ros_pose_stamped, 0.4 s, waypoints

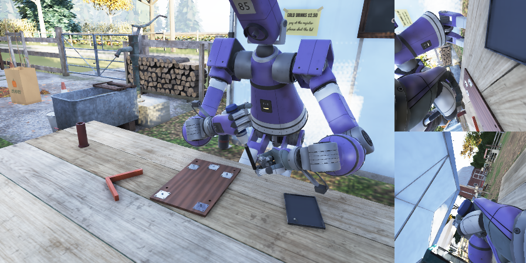R 475 134 287, -55 73 40, 81 58 8, 0, tips 34 65 103, 20 38 68, 5 37 68, -9 33 62. L 483 146 91, 38 -81 -45, 92 38 9, 0, tips 18 -42 106, 20 -53 108, 6 -44 65, -10 -43 57. Base. Camera 1186 430 498, -77 -54 -35, -58 82 0
right_pose: {position: {x: 0.4753, y: 0.1337, z: 0.2874}, orientation: {x: -0.223, y: -0.499, z: -0.404, w: 0.734}}
right_gripper: {position: 0.0000}
right_thumb: {thumb_x: 0.0343, thumb_y: 0.0647, thumb_z: 0.1026}
right_index: {index_x: 0.0199, index_y: 0.0376, index_z: 0.0683}
right_middle: {middle_x: 0.0050, middle_y: 0.0365, middle_z: 0.0679}
right_ring: {ring_x: -0.0090, ring_y: 0.0334, ring_z: 0.0624}
left_pose: {position: {x: 0.4833, y: 0.1463, z: 0.0913}, orientation: {x: 0.494, y: 0.695, z: -0.257, w: 0.455}}
left_gripper: {position: 0.0000}
left_thumb: {thumb_x: 0.0176, thumb_y: -0.0419, thumb_z: 0.1063}
left_index: {index_x: 0.0196, index_y: -0.0531, index_z: 0.1080}
left_middle: {middle_x: 0.0063, middle_y: -0.0441, middle_z: 0.0646}
left_ring: {ring_x: -0.0101, ring_y: -0.0426, ring_z: 0.0573}
base: {forward: 0.0000, left: 0.0000, turn_left: 0.000}

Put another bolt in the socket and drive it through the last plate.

right_pose: {position: {x: 0.4753, y: 0.1335, z: 0.2886}, orientation: {x: -0.225, y: -0.499, z: -0.402, w: 0.734}}
right_thumb: {thumb_x: 0.0344, thumb_y: 0.0665, thumb_z: 0.1012}
right_index: {index_x: 0.0210, index_y: 0.0447, index_z: 0.0564}
right_middle: {middle_x: 0.0047, middle_y: 0.0435, middle_z: 0.0578}
right_ring: {ring_x: -0.0097, ring_y: 0.0442, ring_z: 0.0541}
left_pose: {position: {x: 0.4799, y: 0.1545, z: 0.0794}, orientation: {x: 0.495, y: 0.696, z: -0.256, w: 0.453}}
left_thumb: {thumb_x: 0.0181, thumb_y: -0.0441, thumb_z: 0.1050}
left_index: {index_x: 0.0196, index_y: -0.0511, index_z: 0.1068}
left_middle: {middle_x: 0.0063, middle_y: -0.0441, middle_z: 0.0669}
left_ring: {ring_x: -0.0100, ring_y: -0.0411, ring_z: 0.0593}
